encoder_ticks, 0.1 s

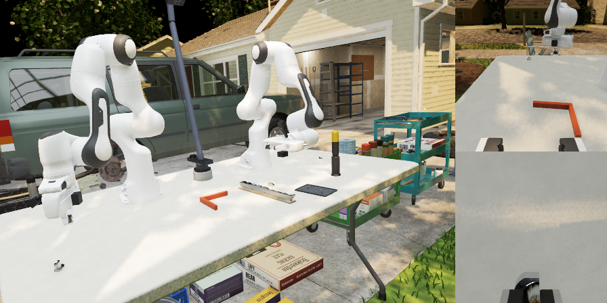R joints -35 10 -22 155 15 17 51, 263 -708 77, 1 0 -100, -85 53 -1, 11. L joints 2 14 9 148 99 85 -163, 433 89 195, 0 -100 0, -100 0 0, 42. Camera 1388 -882 447, -78 60 -19, 62 78 -8
1653,2165,1801,3810,2220,2236,2628,11,2070,2212,2146,3732,3173,3014,194,42

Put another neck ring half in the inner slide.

1700,2092,1806,3833,2158,2304,2614,8,2102,2217,2179,3721,3233,2982,193,42
